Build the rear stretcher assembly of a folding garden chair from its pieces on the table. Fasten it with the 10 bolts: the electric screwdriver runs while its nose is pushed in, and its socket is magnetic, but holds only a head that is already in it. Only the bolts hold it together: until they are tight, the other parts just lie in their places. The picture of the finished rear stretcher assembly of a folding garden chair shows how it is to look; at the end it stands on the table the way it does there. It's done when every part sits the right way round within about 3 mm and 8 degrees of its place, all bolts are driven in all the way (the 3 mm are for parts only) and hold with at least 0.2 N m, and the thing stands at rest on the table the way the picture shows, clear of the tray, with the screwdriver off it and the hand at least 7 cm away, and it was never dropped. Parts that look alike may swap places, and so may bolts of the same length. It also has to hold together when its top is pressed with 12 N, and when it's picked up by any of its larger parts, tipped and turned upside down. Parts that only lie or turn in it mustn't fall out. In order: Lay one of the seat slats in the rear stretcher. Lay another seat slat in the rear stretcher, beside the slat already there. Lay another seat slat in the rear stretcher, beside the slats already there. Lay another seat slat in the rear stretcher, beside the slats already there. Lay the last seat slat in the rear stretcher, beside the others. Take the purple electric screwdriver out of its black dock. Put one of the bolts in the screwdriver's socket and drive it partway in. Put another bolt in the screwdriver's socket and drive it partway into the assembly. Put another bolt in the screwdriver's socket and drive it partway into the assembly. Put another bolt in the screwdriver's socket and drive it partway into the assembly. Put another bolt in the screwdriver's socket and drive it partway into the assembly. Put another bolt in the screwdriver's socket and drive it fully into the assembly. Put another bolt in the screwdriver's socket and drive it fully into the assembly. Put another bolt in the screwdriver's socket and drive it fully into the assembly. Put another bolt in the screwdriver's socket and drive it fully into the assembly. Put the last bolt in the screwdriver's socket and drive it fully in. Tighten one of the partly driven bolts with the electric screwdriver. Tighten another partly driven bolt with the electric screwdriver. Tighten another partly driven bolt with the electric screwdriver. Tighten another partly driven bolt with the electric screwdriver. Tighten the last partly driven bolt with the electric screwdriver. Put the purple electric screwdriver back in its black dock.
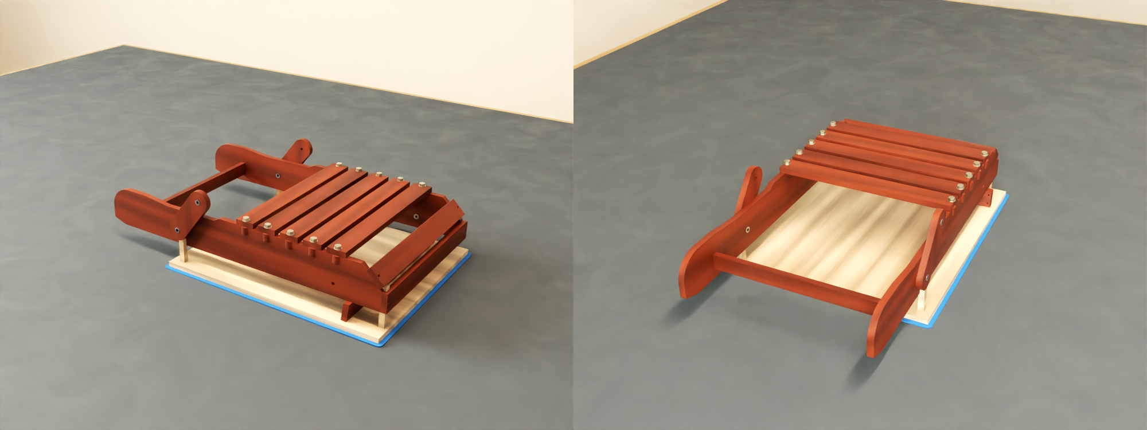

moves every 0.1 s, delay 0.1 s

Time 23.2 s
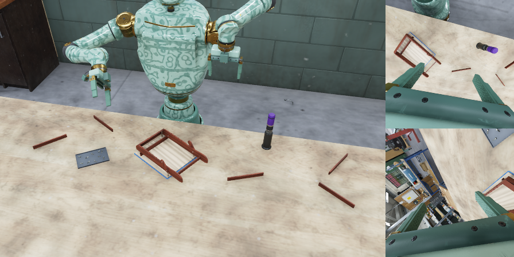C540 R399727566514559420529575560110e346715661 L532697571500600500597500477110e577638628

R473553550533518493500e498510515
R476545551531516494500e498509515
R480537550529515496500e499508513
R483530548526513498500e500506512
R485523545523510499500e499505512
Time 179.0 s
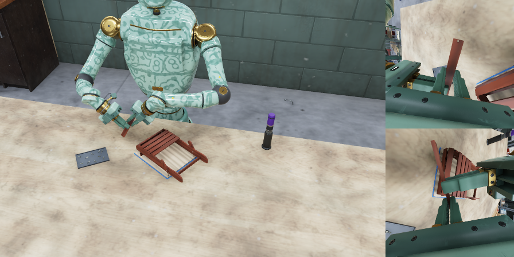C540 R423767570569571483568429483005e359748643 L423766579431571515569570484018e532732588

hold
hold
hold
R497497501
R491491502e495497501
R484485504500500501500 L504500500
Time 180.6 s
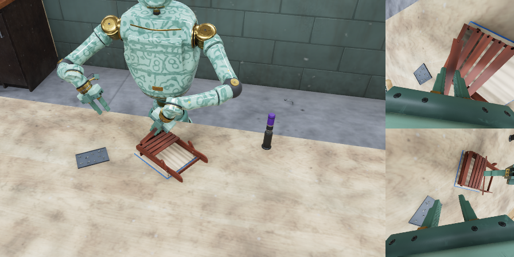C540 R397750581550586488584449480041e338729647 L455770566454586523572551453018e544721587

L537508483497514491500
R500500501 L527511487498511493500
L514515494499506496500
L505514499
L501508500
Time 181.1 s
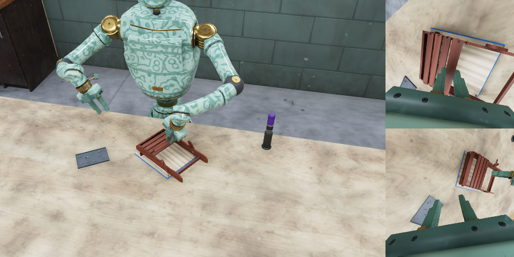C540 R396750581549587488584450480041e338729647 L472776558472592527565539435018e545719586

L500502500
hold
hold
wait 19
L501502499
L502508496
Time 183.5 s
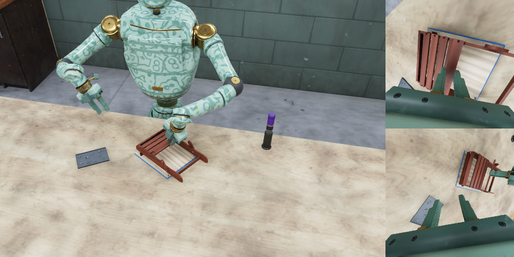C540 R396750581549587488584450480041e338729647 L472778558472592527565539435018e545720586

L502511495
L502510496500499501500
L502507497
L501505499
L500503500
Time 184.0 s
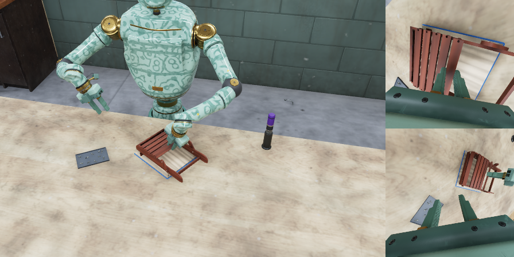C540 R396750581549587488584450480041e338729647 L473783555471592527566539436018e544722587

L501502501
L501502501
hold
hold
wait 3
L500500501500500500515
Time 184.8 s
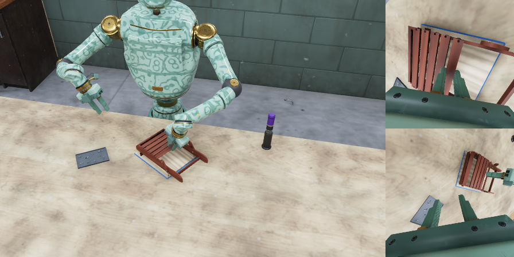C540 R396750581549587488584450480041e338729647 L473784555471592527566539436018e544723587

L500500501500500500503
hold
L500499500500500500494
hold
hold
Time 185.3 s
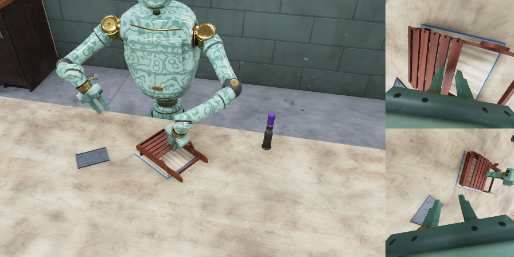C540 R396750581549587488584450480041e338729647 L473784555471592527566539436027e544723587

hold
L500497501
L500493501500500500503
L501487500
L500482500
L500481501
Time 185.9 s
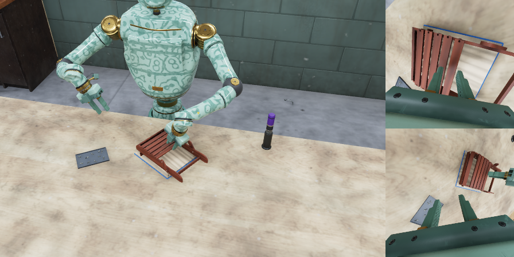C540 R396750581549587488584450480041e338729647 L474780555471592527566539436030e544721587

L500482502
L501486501
L501491500500500500505
L500496500
L500498501500500500497
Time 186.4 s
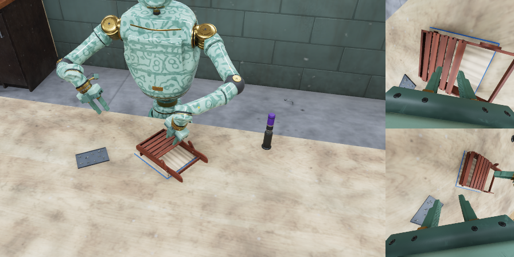C540 R396750581549587488584450480041e338729647 L474773556471592526566539436035e546717586

L500499501
hold
hold
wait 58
Le498505501
Le495516504
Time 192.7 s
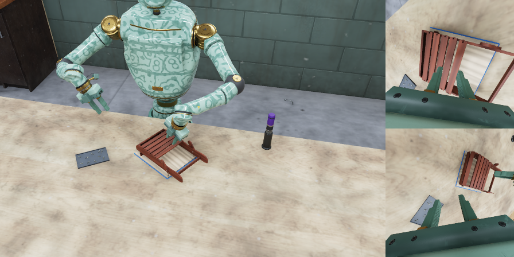C540 R396750581549587488584450480041e338729647 L474773556471592526566539436032e546717586

Le493524507
L500499500e489534510
Le487531510
Le486526510
Le484525510
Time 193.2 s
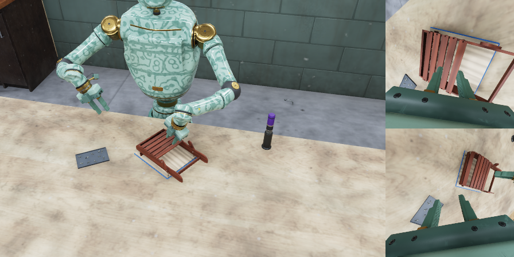C540 R396750581549587488584450480041e338729646 L473772556471592527566539436032e542729590

Le482524510
Le481522509
Le482518508
hold
hold
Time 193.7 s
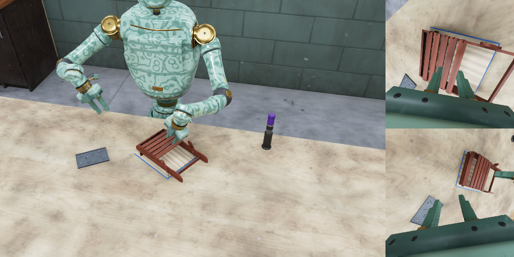C540 R396750581549587488584450480041e338729646 L474772556471592527566539436032e533741595

hold
hold
hold
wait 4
L500500501500500500504
L507494502499500500500
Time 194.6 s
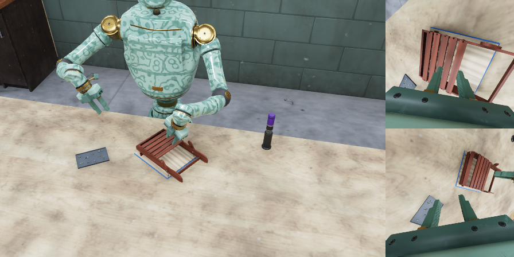C540 R396750581549587488584450480041e338729647 L473772556471592526566539436032e533741595

L516485503498500500500
L524476505497500500500
L529470507497500500503e532485501
L532468508496499499500
L534467509496499499500e542472504
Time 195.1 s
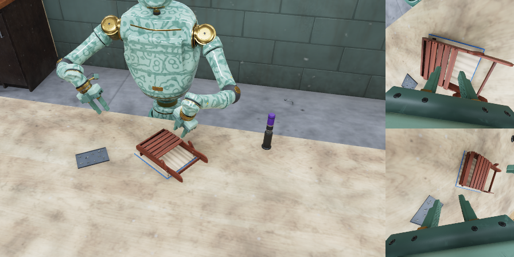C540 R396750581549587488584450480041e338729646 L485761558471593521566535434039e544737596

L536466509496499500500
L537466507496500500505
L537468506497500500500
L538471505496499500503
L540474507496499499500e530479520
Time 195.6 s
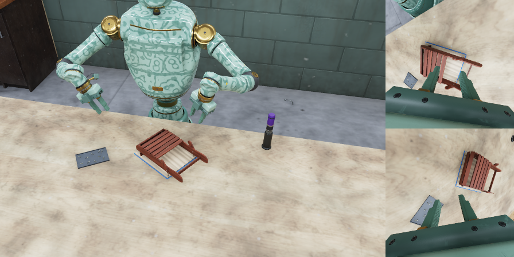C540 R396750581549587488584450480041e338729647 L504744561472595512568529432047e565722600

L542476510496499499504
L543479510495500499500
L545481509495500499503
L540486507496499500500e523482530
L533492506496499500500
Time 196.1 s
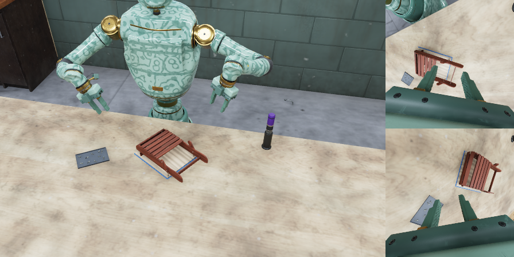C540 R396750581549587488584450480041e338729647 L528732566473596503569521431054e582710615

L529496505497499499500
L527496505497500499504e514479525
L526498506497500499500
L526501506497500499500
L528503506496499499503
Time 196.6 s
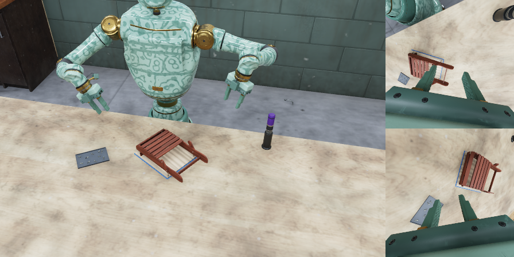C540 R396750581549587488584450480041e338729646 L543730569473596496570516430058e590703629

L535507507496499499500e499528519
L543511509495499499504e500523526
L546515510495499499500e500520529
L545517510495499498503e499517529
L543519509495499498500e496517525
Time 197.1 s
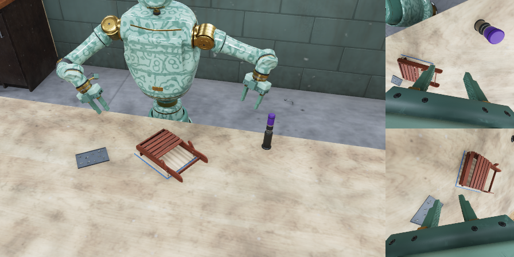C540 R396750581549587488584450480041e338729646 L564736573474596487571510430068e589717641

L543521508495498498503e494519522
L541523508495498499500
L537524508496499499500
L529520506497499499500
L522514504497499499500e495510506
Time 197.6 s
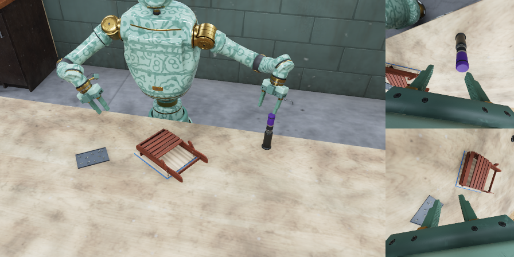C540 R396750581549587488584450480041e338729647 L586747577476594477572502431071e586728651

L513508503
L504504502500500499504
L500501500
L500500500500500500500
L500500500500500500497
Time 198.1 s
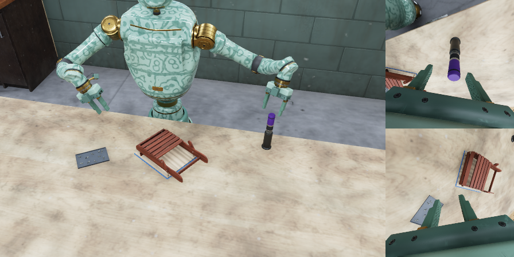C540 R396750581549587488584450480041e338729646 L590750578477594476572500431075e584731653

hold
hold
hold
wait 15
L500499501500500500494
L500505498
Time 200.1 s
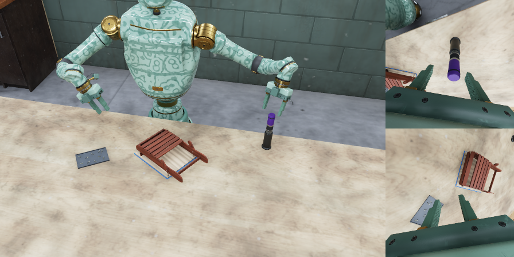C540 R396750581549587488584450480041e338729646 L590750578477594476572500431070e584731653

L499513494500500500494
L498520491
L498524490499500500494
L499523491
L499518492500500500495
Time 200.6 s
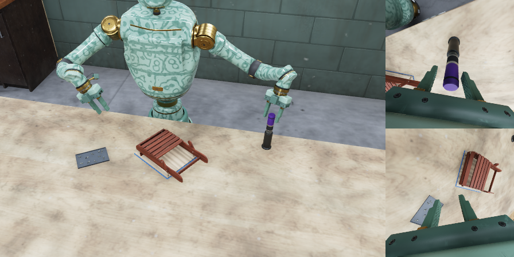C540 R396750581549587488584450480041e338729646 L590759574476594475572500431054e581736650

L498514494e491511493
L498511496500499500495
L498509498
L498507498
L498505499
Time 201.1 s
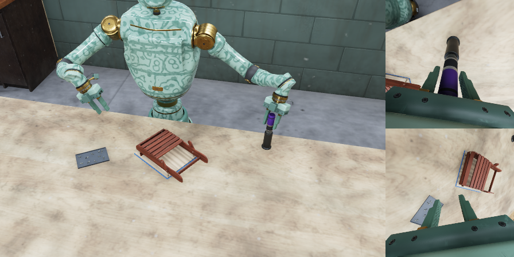C540 R396750581549587488584450480041e338729646 L589766571476594476573501431044e577741647

hold
L500500500
L501499500500500500460
L500499500500500500460
L501500500500500499469
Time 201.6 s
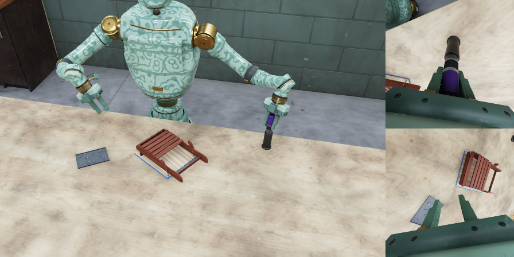C540 R396750581549587488584450480041e338729646 L588767571476594476573501431032e576742647

hold
hold
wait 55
R500501499500500500496 L501498500
R497507492499497504500 L501490500
R494514483498493508493 L501479500
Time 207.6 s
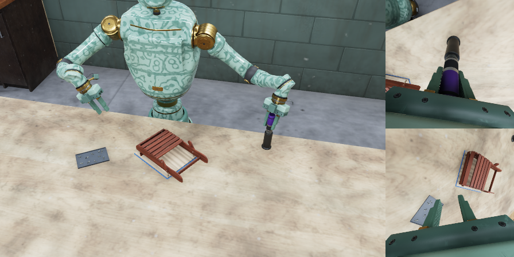C540 R396751581548587489585451480037e338729646 L588767571476594476573501431032e576742647

R491521475497489511500 L500470500
R489526470497486514493e523506475 L499464500e515478500
R488529467497485515500 L499459501
R487529466497485515494 L498457502500501501500
R488529467498484515500 L489461501500503500500
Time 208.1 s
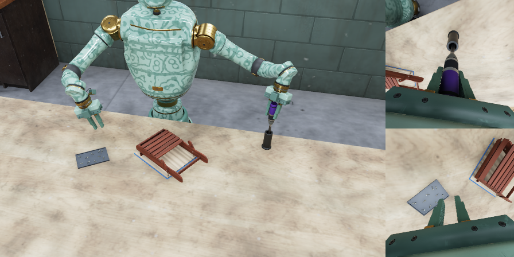C540 R390764565529595494596471504017e348731635 L588749571477594476573500431032e584731647

R488529467499484516494 L477469499500506499500
R488527467500485515500 L464483497500510499500
R489525470500486513500 L455494496501512500500e502494491
R491519477500488511500 L451499496501513500500
R494513484500492508500 L449500497500513499500
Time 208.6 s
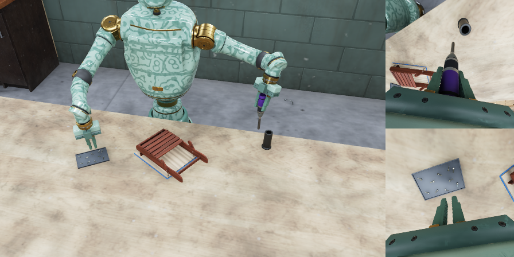C540 R384778550508600500595493529012e365729620 L574739570475595479563499422032e589720645

R497505491499496504500 L450500499500513499500
R499501497499499502503 L451500499501514500500
R499499500499500501500 L450499498500514501500e501484481
R499500500499500500495 L452499498500513501500
L461499498500510501500
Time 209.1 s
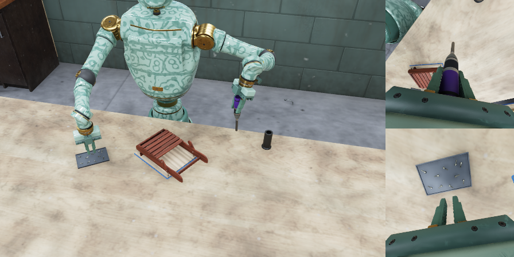C540 R383781545500600500593500537015e371727616 L544740568472595488539500408032e590713636

R500499501 L470498499500508501500
L475498499499507501500e502462489
L477498499499506501500e500432490
L468498497499508501500e488414480
L455498496499512500500
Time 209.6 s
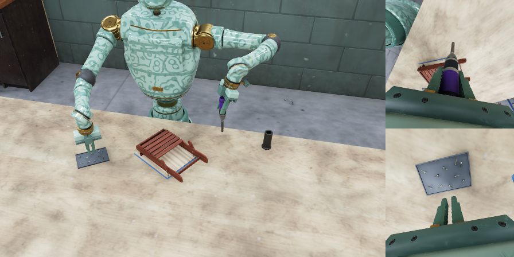C540 R383781545500600500593500536009e371727616 L528740568471595493526501403032e590690629

L448499496500514501500
L448499494500513502500
L449499495499513502500
L450498497499513502500
L451497498499512502500
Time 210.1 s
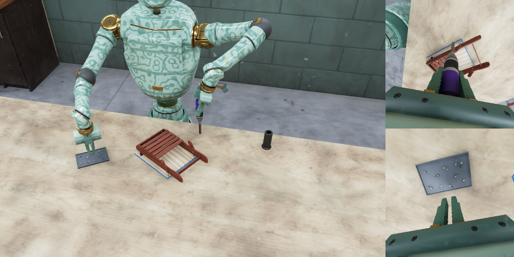C540 R383781545500600500593500536009e371726616 L501740565469595501501501400032e573662608

L451497498499511503500
L450495498499508502500e467500475
L451493496499505501500e467504476
L453491495e469506478
L455490495
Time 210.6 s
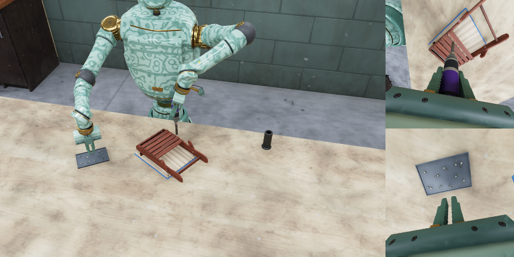C540 R383781545500600500593500536009e370728616 L474739564468595506486501401032e553659593

L465491496e475503486
L475492497499500501500
L487495498e493505495
hold
L500498500
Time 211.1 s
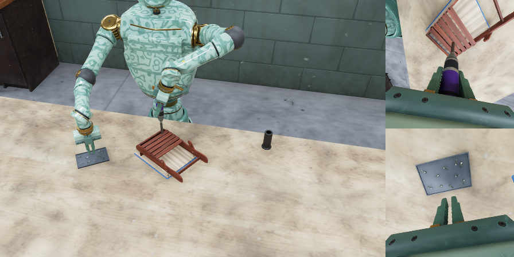C540 R383781545500600500593500536009e371727616 L460736562467594505486500401032e541661586

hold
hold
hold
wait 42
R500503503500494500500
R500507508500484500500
